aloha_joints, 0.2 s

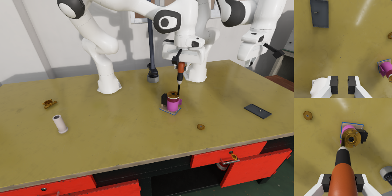R joints -30 33 86 119 -37 64 -66, 429 54 281, -1 0 -100, -65 -76 1, 34. L joints -15 -17 13 143 5 54 -163, 497 373 292, 1 0 -100, 38 -92 0, 14. Camera 1067 -222 563, -82 12 -56, 18 98 -4
[-0.264, -0.291, 0.230, 2.490, 0.082, 0.935, -2.839, 0.18, -0.519, 0.582, 1.504, 2.070, -0.643, 1.125, -1.152, 0.43]

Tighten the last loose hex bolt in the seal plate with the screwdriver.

[-0.264, -0.291, 0.230, 2.490, 0.082, 0.935, -2.839, 0.18, -0.522, 0.587, 1.498, 2.085, -0.651, 1.103, -1.148, 0.35]
